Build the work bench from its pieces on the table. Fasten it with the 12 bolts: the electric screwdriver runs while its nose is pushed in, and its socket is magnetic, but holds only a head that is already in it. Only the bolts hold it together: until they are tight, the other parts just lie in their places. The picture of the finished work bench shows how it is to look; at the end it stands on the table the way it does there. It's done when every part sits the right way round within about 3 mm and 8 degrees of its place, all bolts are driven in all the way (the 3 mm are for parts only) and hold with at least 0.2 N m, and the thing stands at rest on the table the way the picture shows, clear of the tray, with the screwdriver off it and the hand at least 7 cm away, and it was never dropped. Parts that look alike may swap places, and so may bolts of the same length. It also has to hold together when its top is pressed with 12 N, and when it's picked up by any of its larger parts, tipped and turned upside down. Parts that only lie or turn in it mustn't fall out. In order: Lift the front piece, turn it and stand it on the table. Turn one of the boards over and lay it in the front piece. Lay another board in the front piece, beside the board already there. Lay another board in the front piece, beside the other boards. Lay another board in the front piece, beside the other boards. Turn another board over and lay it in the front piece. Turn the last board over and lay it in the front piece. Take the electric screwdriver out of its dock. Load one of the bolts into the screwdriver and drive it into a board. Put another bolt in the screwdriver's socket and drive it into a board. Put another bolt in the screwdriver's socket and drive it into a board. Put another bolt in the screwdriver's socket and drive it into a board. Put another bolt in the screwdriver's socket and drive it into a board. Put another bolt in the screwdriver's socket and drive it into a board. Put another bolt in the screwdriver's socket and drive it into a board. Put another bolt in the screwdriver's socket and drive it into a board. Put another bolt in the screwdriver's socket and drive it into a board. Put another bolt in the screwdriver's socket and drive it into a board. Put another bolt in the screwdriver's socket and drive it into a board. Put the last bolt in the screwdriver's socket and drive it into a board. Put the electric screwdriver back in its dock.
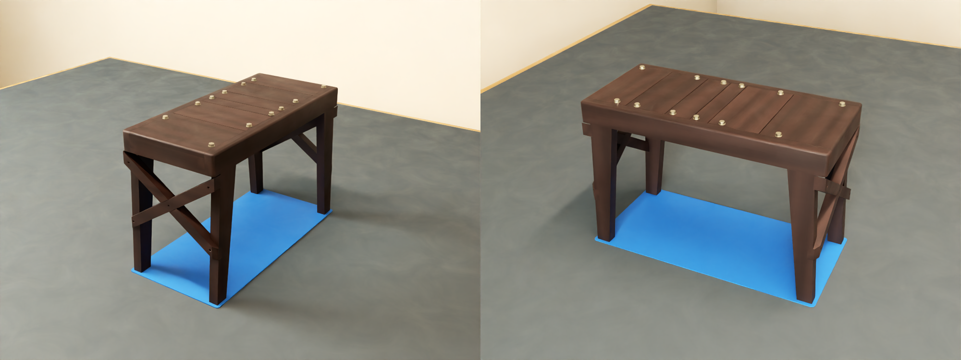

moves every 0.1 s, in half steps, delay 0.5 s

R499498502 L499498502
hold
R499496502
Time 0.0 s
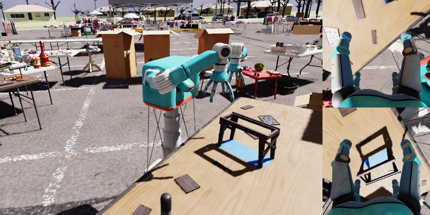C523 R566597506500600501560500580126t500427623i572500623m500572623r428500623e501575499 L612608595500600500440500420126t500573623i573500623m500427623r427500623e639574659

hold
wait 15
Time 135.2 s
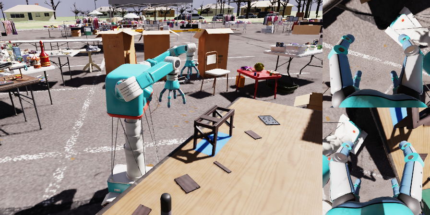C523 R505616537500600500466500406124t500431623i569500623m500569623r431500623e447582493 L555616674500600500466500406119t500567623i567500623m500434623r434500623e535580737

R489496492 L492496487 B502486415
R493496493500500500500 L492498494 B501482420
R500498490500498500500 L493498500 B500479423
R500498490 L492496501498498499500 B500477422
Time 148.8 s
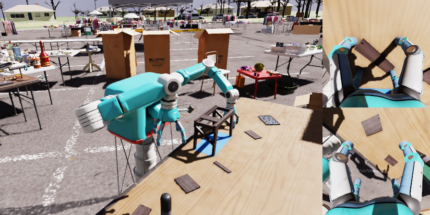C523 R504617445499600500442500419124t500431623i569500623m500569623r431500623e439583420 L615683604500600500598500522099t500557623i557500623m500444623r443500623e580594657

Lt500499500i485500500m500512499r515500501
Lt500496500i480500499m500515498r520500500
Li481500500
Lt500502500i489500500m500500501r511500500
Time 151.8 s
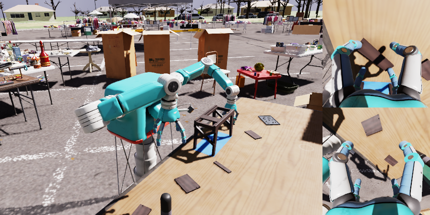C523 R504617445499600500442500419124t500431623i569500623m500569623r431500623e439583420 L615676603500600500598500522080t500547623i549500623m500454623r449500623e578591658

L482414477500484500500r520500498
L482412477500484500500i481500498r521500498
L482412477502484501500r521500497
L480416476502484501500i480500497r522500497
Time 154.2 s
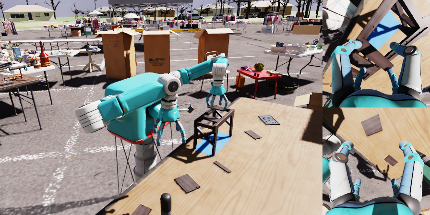C523 R504617445499600500442500419124t500431623i569500623m500569623r431500623e439583420 L574628544501600500563499578080t500547623i550500623m500454623r450500623e593577612

L499500502r534500492
Li467500493r535500492
Li467500492
Li466500492r536500491
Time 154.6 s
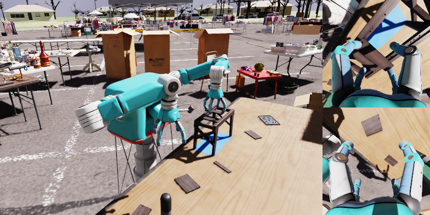C523 R504617445499600500442500419124t500431623i569500623m500569623r431500623e439583420 L571630540500600500560500580080t500547623i550500623m500454623r450500623e593578608

hold
Li465500491
Lr537500491
Li464500491
Lr538500490
Li463500491
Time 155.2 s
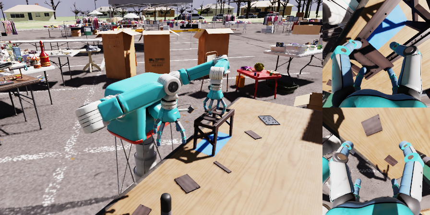C523 R504617445499600500442500419124t500431623i569500623m500569623r431500623e439583420 L571631540500600500560500580080t500547623i550500623m500454623r450500623e593578609

hold
Lr539500490
Li462500490
hold
Lr540500490
L497498500501500498500i461500490
L497500500504500495500r541500489
L498500499506500492500i460500490
L498500499508500489500
L497502498509500487500
L496504499511498488500i459500489
L496504499511498488500e491486471
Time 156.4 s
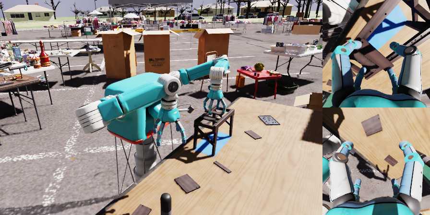C523 R504617445499600500442500419124t500431623i569500623m500569623r431500623e439583420 L571631540501600501560499580080t500547623i550500623m500454623r450500623e593578608

L497504498511500488500e487474473
L497502498510500490500e483464473
L496502499510500490500e476456475
L497504500507500490500e477460481
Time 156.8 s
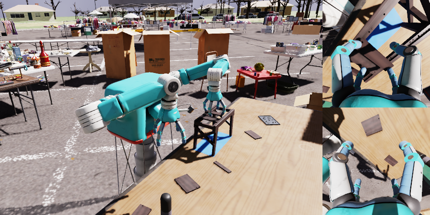C523 R504617445499600500442500419124t500431623i569500623m500569623r431500623e439583420 L571632539509599508560489579080t500547623i550500623m500454623r450500623e592577602

L499504502i463500491r536500491
L498506503i507500502r491500502e494488495
Li528500508r475500507
L498506506503500500500i529500507r473500506
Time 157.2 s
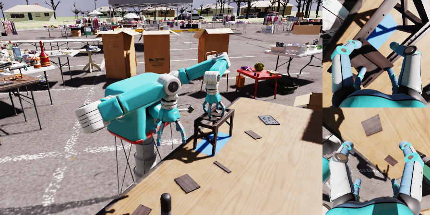C523 R504617445499600500442500419124t500431623i569500623m500569623r431500623e439583420 L571634539516597516558478578080t500547623i550500623m500454623r450500623e589569596

L498506506504500501500i519500503r481500503e498498493
L499508504505500504500i510500500
L499508504506500505500
L502510504508500503500
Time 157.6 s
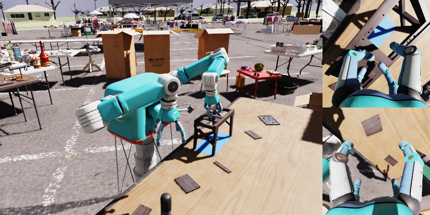C523 R504617445499600500442500419124t500431623i569500623m500569623r431500623e439583420 L570634539519597517557475578079t500547623i521500618m500454622r478500618e586565595

L502510504
L502510504506500499500r499500500
L502512504
Lt500507500i507500500m500491502r492500500
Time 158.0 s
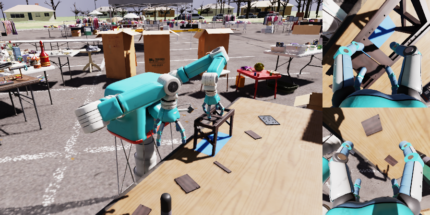C523 R503617445499600500442500419124t500431623i569500623m500569623r431500623e439583420 L570634539517597518558475578079t500547623i545500623m500454622r455500623e586565595

Lt500515500i515500500m500482502r485500500
hold
Li509500500
Lm500490501
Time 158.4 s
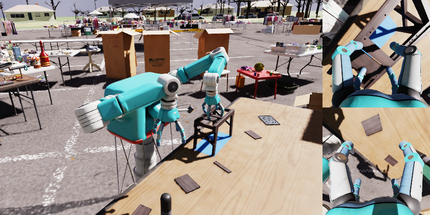C523 R503617445499600500442500419124t500431623i569500623m500569623r431500623e439583420 L570635538516597519558475577079t500547623i547500623m500454621r454500623e586565594

Lm500490500
Lm500488500
L502514504m500487499
Lm500486499
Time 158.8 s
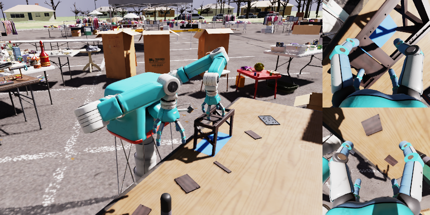C523 R503617445499600500442500419124t500431623i569500623m500569623r431500623e439583420 L570634538516597519558476578102t500560623i560500623m500444623r441500624e586565594

Lm500486498
Lm500485498
Lm500484498
Lm500483497
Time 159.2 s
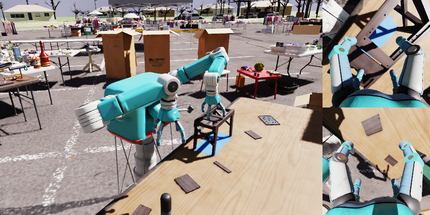C523 R503617445499600500442500419124t500431623i569500623m500569623r431500623e439583420 L570634539515597518558476578104t500562623i561500623m500444623r439500623e587565595

Lm500482497
Lm500482497
Lm500481496
Lm500480496
Lm500480495
Lm500479495
L499514502t500501500i502500500m500477494r498500500
L499508502m500476493
L499500502t500503500i504500500m500473492r496500500
L497486500t500505500i504500500m500471490r495500500
L495472496t500503500r497500500
L497470498t500504500i503500500m500495498r496500500
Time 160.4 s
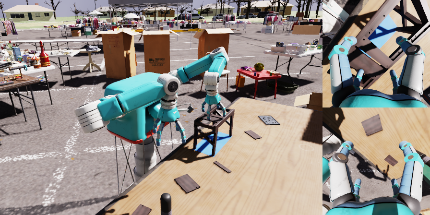C523 R503617445499600500442500419124t500431623i569500623m500569623r431500623e439583420 L570634539515597518558476578106t500562623i561500623m500442624r439500623e587565595

L499476502m500512505
Lm500516507
L500494500m500513505
hold
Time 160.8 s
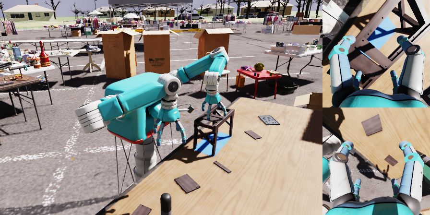C523 R504617445499600500442500419124t500431623i569500623m500569623r431500623e439583420 L570632539516597520558474577126t500566623i566500623m500419619r434500623e586564595

L499496502
hold
hold
hold
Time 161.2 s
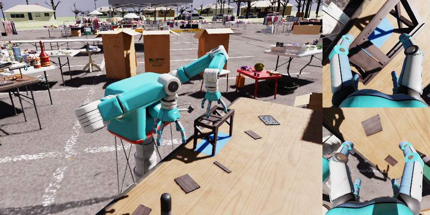C523 R504617445499600500442500419124t500431623i569500623m500569623r431500623e439583420 L570629539516596521558473577126t500569623i568500623m500427621r431500623e585563595

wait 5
Li503500499r497500499
Lt500501500i512500496m500499500r488500496
Lt500503500i517500493m500497500r482500492
Lt500504500i519500490m500496500r480500490
Li514500492r486500491
Lt500501500i510500494r489500492
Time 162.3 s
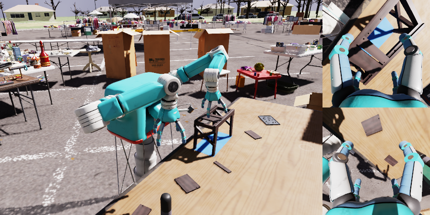C523 R504617445499600500442500419124t500431623i569500623m500569623r431500623e439583420 L570628539516596521558473577124t500569623i569500623m500431623r431500623e585563595

Li506500495
Li505500496r496500496
hold
L499498502499504502500t500498501m500504502r499500499
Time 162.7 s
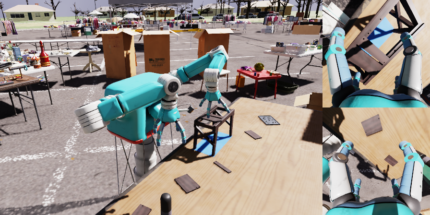C523 R504617445499600500442500419124t500431623i569500623m500569623r431500623e439583420 L570628539516596521558473577126t500573623i588500615m500427623r410500614e585563595

L499498504500512503500t500494502i501500499m500510503r501500501
L501498506499522504500t500490503i496500503m500516504r504500503
L502500507498532506500t500489503i494500505m500516504r505500504
L502500507500536507500t500494501m500509502r505500504
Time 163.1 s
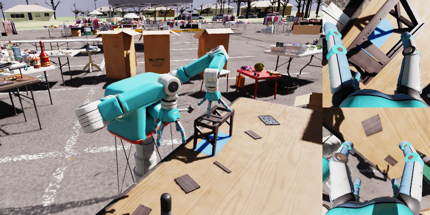C523 R504617445499600500442500419124t500431623i569500623m500569623r431500623e439583420 L570628539516596521558473577126t500573623i594500610m500427623r405500609e585563595

L502500507500538507500t500494501i495500504m500508501r505500504
L502500507500538507500t500499499i495500504m500503499r505500504
L504500508500538507500t500496499i494500504m500506499r506500504
L504500508498536506500m500502499r506500504
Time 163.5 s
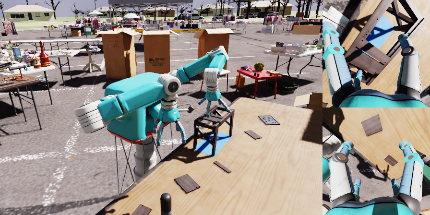C523 R504617445499600500442500419124t500431623i569500623m500569623r431500623e439583420 L571629540516597518570476567110t500564626i592500612m500440627r407500611e586564597

L504500508498536506500t500493499m500507499r506500503
L502500507500538507500t500495499i497500502m500504498r506500503
L502500507500538507500t500493499i496500502m500508498r506500503
L504500508500536507500t500494499m500506498r505500503
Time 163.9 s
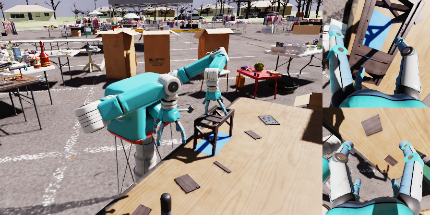C523 R504617445499600500442500419124t500431623i569500623m500569623r431500623e439583420 L572630541515598513587480544097t500559626i587500616m500448627r413500615e588567601

L504500508498536506500t500489498i498500501m500511497r504500502
L502502507497538508500t500489498i497500501m500510497r504500502
L502500507499538509500t500487498i497500501m500513497e503506520
L504500508500538507500t500488498m500511498
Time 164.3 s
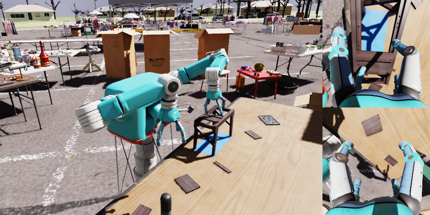C523 R504617445499600500442500419124t500431623i569500623m500569623r431500623e439583420 L573631542513599508597486518083t500551625i583500619m500454625r420500619e590569606

L502500507500536507500t500488498i497500501m500512497
L502500507500536507500t500491499m500509499
L505500506498538506500t500491499m500510498
L504500508498538506500m500506499
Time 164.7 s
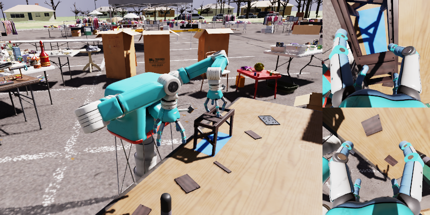C523 R504617445499600500442500419124t500431623i569500623m500569623r431500623e439583420 L573632543509600504599492490059t500539623i578500621m500466622r424500622e591572610

L504502508500538507500t500493498m500508498
L504504505500532507500t500496500m500504500
L502508504499524504500t500495499m500506499
L499512504499514502500t500495500m500506499
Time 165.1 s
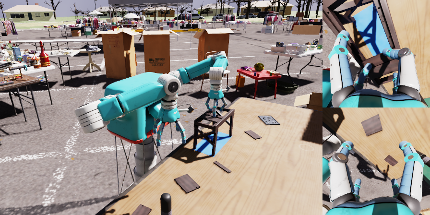C523 R504617445499600500442500419124t500431623i569500623m500569623r431500623e439583420 L574632545505600501593496463034t500526621i576500621m500478620r425500622e592574614

L498518503t500495499m500506498
L497518500t500496499m500505499
L497514498t500496499m500504499
L495510496t500496499m500504499
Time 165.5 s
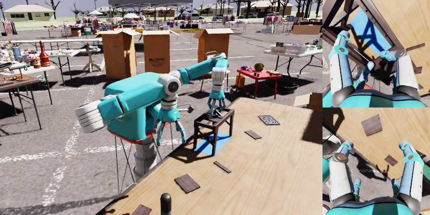C523 R504617445499600500442500419124t500431623i569500623m500569623r431500623e439583420 L575634546500600500581500442021t500519620i576500621m500484619r425500622e592577616

L495506496t500497500
L495504496t500497500m500503500
L498502496m500503500
L497502498t500497500m500503500
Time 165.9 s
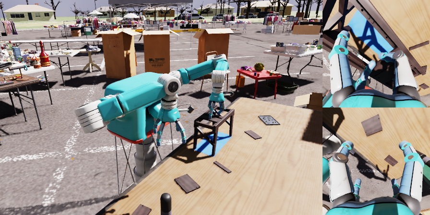C523 R504617445499600500442500419124t500431623i569500623m500569623r431500623e439582420 L575638546500600500580500440010t500514619i576500621m500491618r425500622e593579616

L497502498t500497499m500504499
Lt500497499r502500501
L497500498t500497499m500503499
Lt500498500m500502500
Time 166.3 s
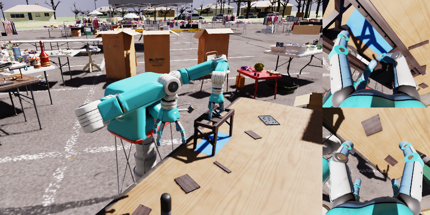C523 R504617445499600500442500419124t500431623i569500623m500569623r431500623e439583420 L574638545499600499580500440002t500510619i576500621m500494617r423500621e593579615

L497502498t500507505i521500487m500489507r480500487
L497502498t500507505i517500490r478500485
L497502498i515500491r484500490
Li507500494r494500495
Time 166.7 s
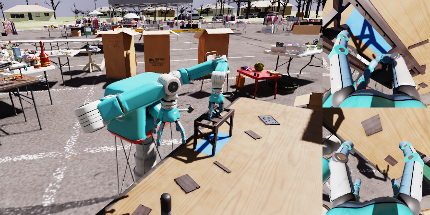C523 R504617445499600500442500419124t500431623i569500623m500569623r431500623e439583420 L574638544499600498580500440000t500507618i576500621m500497617r423500621e593579615

L497494500
L499492502m500499500
L504490505i503500497
L502486507
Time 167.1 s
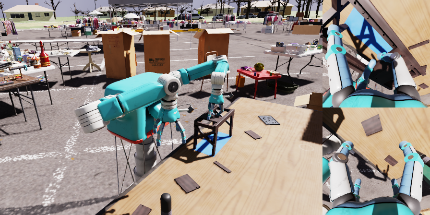C523 R504617445499600500442500419124t500431623i569500623m500569623r431500623e439583420 L574639544499600499580500440011t500513623i592500612m500488623r405500609e594580614

L501478506
L499474502t500503500m500498500
L497476498
L495482494t500507500m500493500
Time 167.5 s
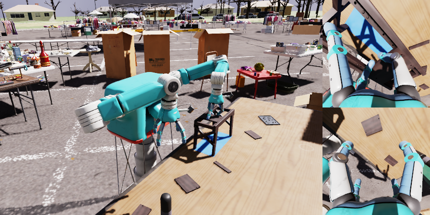C523 R504617445499600500442500419124t500431623i569500623m500569623r431500623e439583420 L574639544500600500580500440013t500513623i593500611m500486623r404500609e593579614

L491486491
L490488490t500506500m500492500
L490488490t500506500m500493500
L490488490t500507500m500493500e495488486
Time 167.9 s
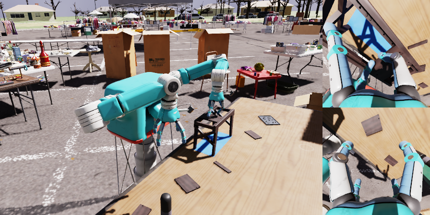C523 R504617445499600500442500419124t500431623i569500623m500569623r431500623e439583420 L574634544500600500580500440016t500515623i593500611m500485623r404500609e593578614

L490490490t500508500m500492500
L491490491t500506500m500493500
L493492493t500506500m500493500
L495494496
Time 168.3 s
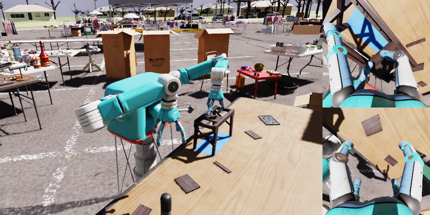C523 R504617445499600500442500419124t500431623i569500623m500569623r431500623e439583420 L572632542500600500580500440031t500523623i593500611m500478623r404500609e593577612

hold
L497496500
hold
hold
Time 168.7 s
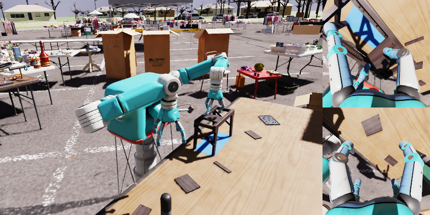C523 R504617445499600500442500419124t500431623i569500623m500569623r431500623e439583420 L571631540500600500580500440047t500531623i593500611m500470623r404500609e592575609

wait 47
Li502500498
Lt500506502i499500501m500494502r503500503
Lt500518503i492500505m500482503r510500507
Lt500530502i485500509m500471502r518500512
Lt500533498i483500510m500469499r520500512
Li487500507m500475497
Lt500512497
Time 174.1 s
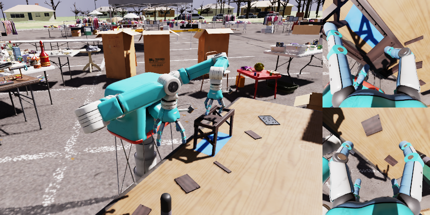C523 R504617445499600500442500419124t500431623i569500623m500569623r431500623e439583420 L571631540500600500580500440053t500533623i593500612m500467623r404500609e592575609

hold
Lm500498499
Lr501500500
L500496503
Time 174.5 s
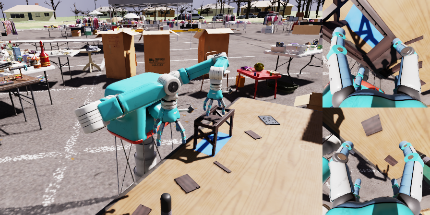C523 R504617445499600500442500419124t500431623i569500623m500569623r431500623e439583420 L571631540500600500580500440115t500566625i578500621m500437626r421500621e592575609

L508496503500496500500
L517496507500492500500t500498500i498500500m500502500r502500500
L531496512500486500500t500499500i499500500m500501500r501500500
L546496519500478500500i499500500
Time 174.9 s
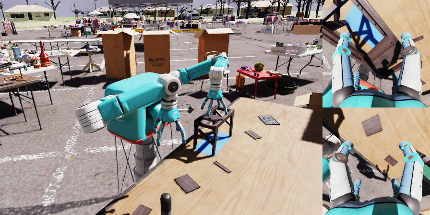C523 R504617445499600500442500419124t500431623i569500623m500569623r431500623e439583420 L571631540500600500580500440126t500573623i573500623m500428623r427500623e592575609

L562496523500470500500t500495501i493500502m500507502r506500502
L574496527500464500500t500499500i499500500m500501500r501500500
L580496529500460500500t500496502i495500502m500506502r506500502
L583496528501460498500t500493501i490500502m500510502r511500502
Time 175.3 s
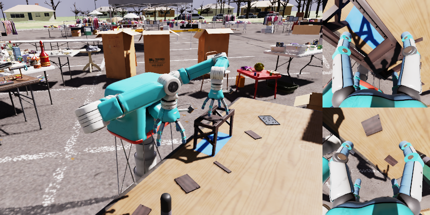C523 R504617445499600500442500419124t500431623i569500623m500569623r431500623e439583420 L573631541500600500582500443126t500572623i572500624m500429623r429500623e592575611

L582496527501460498500t500490502i485500503m500515503r515500503
L580496526500460500500t500495501i492500502m500508502r508500502
L580494526498462499500t500495501i493500501m500508501r508500501
L580494529500462497500t500507498i512500497m500489497r489500497
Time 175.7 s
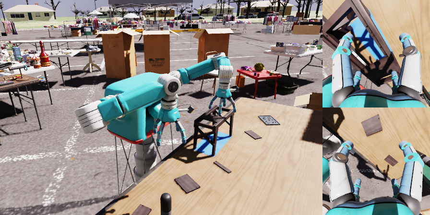C523 R504617445499600500442500419124t500431623i569500623m500569623r431500623e439583420 L588631546499600500594501465124t500569624i568500625m500432624r432500624e592577619

L579500528501462498500t500502499i505500498m500495498r495500498
L576506525500464500500t500506497i510500496m500489496r489500496e502504497
L568518522500470500500
L556530521500476500500t500503499i504500498
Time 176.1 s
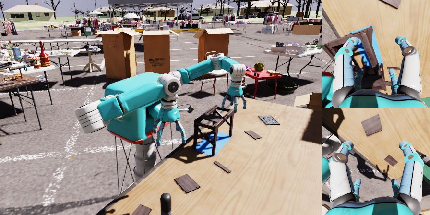C523 R504617445499600500442500419124t500431623i569500623m500569623r431500623e439583420 L606631552499600500600501494104t500561626i557500627m500443627r443500627e592579623

L544550517501484498500
L538562513500490497500
L532572511
L529580511t500499500
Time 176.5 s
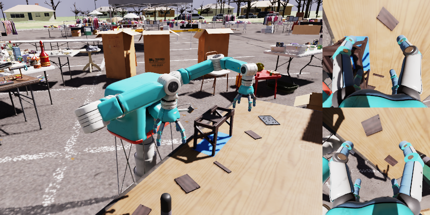C523 R504617445499600500442500419124t500431623i569500623m500569623r431500623e439583420 L623632558499600500598501522115t500565624i564500625m500436624r437500624e592580623

L529582511
L529578511
L526572509
L521566508
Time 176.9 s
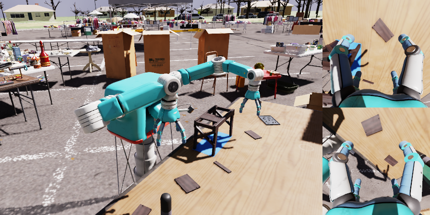C523 R504617445499600500442500419124t500431623i569500623m500569623r431500623e439583420 L633644561500600500595500532121t500567623i567500623m500433623r433500623e594587622

L515556506
L509542504
L503524502
L500512503
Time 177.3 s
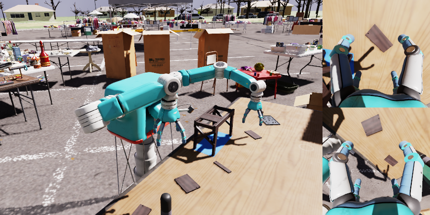C523 R504617445499600500442500419124t500431623i569500623m500569623r431500623e439583420 L639662563500600500595500532120t500566623i567500623m500433623r433500623e596595620

hold
hold
hold
L499496502
